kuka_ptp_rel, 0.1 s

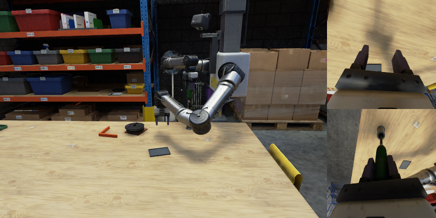R joints 94 0 -80 121 97 -97 92, 272 90 295, 3 1 -100, -50 87 -1, 30. L joints 45 41 -52 114 61 -107 147, 459 210 99, 0 0 -100, -100 1 0, 60. Torso joints 295. Base. Camera 449 1434 583, 0 -95 -31, -100 1 -3

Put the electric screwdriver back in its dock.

R: PTP_REL {A1 -0.26, A2 0.19, A3 -0.34, A4 0.25, A5 -0.36, A6 0.17, A7 0.00}
R: GRIP(0.4)
